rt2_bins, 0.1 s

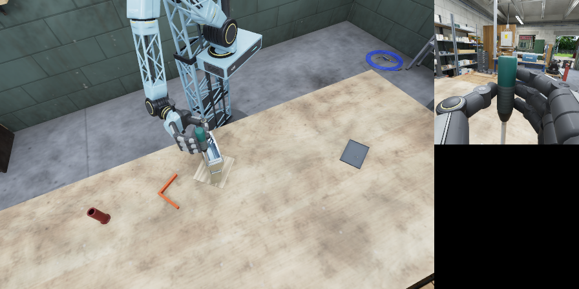R 406 -564 377, 99 -15 6, -15 -99 0, 25, tips 0 -26 175, 30 23 178, 0 23 177, -30 22 178. Base. Camera 770 -830 970, -42 39 -82, 78 62 -10

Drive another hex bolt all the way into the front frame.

0 128 128 127 128 128 128 238 128 128 128 128 128 128 128 128 128 128 128 128 128 128 128
